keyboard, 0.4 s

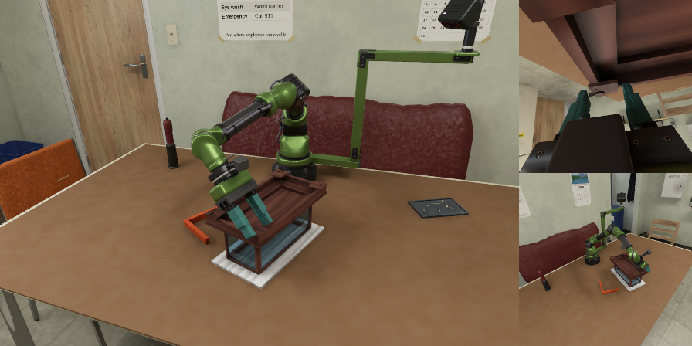R -21 460 686, 52 76 -39, 61 -1 79, 52. Camera 625, -1 43 90, 100 3 0

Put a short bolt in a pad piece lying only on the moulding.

> d13 r18 s2 k1 x40
